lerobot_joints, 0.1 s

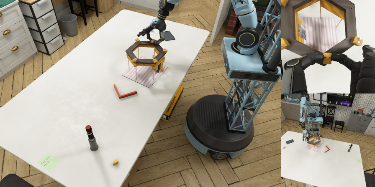R joints 22 27 4 118 42 31 -24, 677 -104 206, 29 29 -91, 84 -53 10, 17, tips 0 -23 157, 30 111 168, 0 17 160, -30 111 168. Torso joints 505. Base. Camera 581 1306 1154, 9 -67 -73, -99 -13 0
{"j1.pos": 22.0, "j2.pos": 27.1, "j3.pos": 3.6, "j4.pos": 117.7, "j5.pos": 42.2, "j6.pos": 31.0, "j7.pos": -24.1, "grip.pos": 11, "thumb_x.pos": 0.0, "thumb_y.pos": -23.2, "thumb_z.pos": 157.2, "index_x.pos": 30.3, "index_y.pos": 110.6, "index_z.pos": 168.0, "middle_x.pos": 0.0, "middle_y.pos": 16.7, "middle_z.pos": 159.7, "ring_x.pos": -30.3, "ring_y.pos": 110.6, "ring_z.pos": 168.0, "t1.pos": 504.9, "forward.pos": 0.0, "left.pos": 0.0, "turn_left.pos": 0.0}

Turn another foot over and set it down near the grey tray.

{"j1.pos": 25.5, "j2.pos": 26.6, "j3.pos": 3.7, "j4.pos": 117.5, "j5.pos": 40.2, "j6.pos": 34.6, "j7.pos": -29.3, "grip.pos": 1, "thumb_x.pos": 0.0, "thumb_y.pos": -21.2, "thumb_z.pos": 157.2, "index_x.pos": 30.3, "index_y.pos": 110.8, "index_z.pos": 167.7, "middle_x.pos": 0.0, "middle_y.pos": 14.0, "middle_z.pos": 158.4, "ring_x.pos": -30.3, "ring_y.pos": 110.7, "ring_z.pos": 167.7, "t1.pos": 504.9, "forward.pos": 0.0, "left.pos": -0.1, "turn_left.pos": 0.0}
